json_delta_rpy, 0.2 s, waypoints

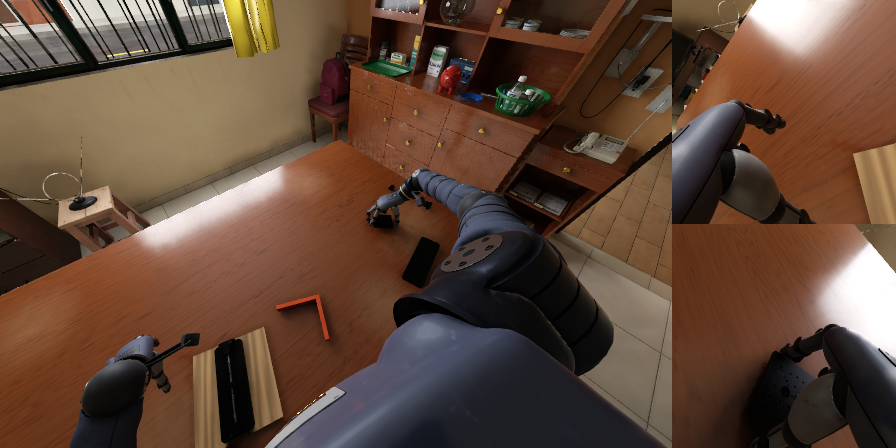R 430 -565 17, -11 11 -99, 71 70 0, 90, tips 15 -7 124, 23 96 127, 6 100 125, -10 40 66, -22 39 60. L 443 216 80, -3 20 -98, -100 -5 2, 96, tips 15 12 123, 23 -104 125, 7 -106 126, -10 -40 66, -21 -39 60. Base. Head -40 50. Camera 109 -50 697, 49 -41 -77, -64 -77 0

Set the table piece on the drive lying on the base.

{"right": {"position": {"x": 0.1, "y": 0.0, "z": 0.0}, "grip": 0.90, "thumb": {"thumb_x": 0.0, "thumb_y": 5.0, "thumb_z": 0.0}, "index": {"index_x": 1.0, "index_y": 1.0, "index_z": -2.0}, "middle": {"middle_x": 0.0, "middle_y": -5.0, "middle_z": 0.0}, "ring": {"ring_x": -0.1, "ring_y": 0.4, "ring_z": -0.9}, "little": {"little_x": 0.2, "little_y": -0.1, "little_z": 0.0}}, "left": {"position": {"x": 0.0, "y": 0.1, "z": 0.0}, "thumb": {"thumb_x": -0.1, "thumb_y": 0.2, "thumb_z": 0.4}, "index": {"index_x": 0.1, "index_y": -1.8, "index_z": -0.7}, "middle": {"middle_x": 0.0, "middle_y": -0.2, "middle_z": 0.0}, "ring": {"ring_x": 0.0, "ring_y": -0.3, "ring_z": 0.5}, "little": {"little_x": -0.7, "little_y": 0.5, "little_z": -0.4}}, "base": {"forward": 0.1, "left": 0.0, "turn_left": 0.0}, "head": {"pan": 0.1, "tilt": 0.0}}
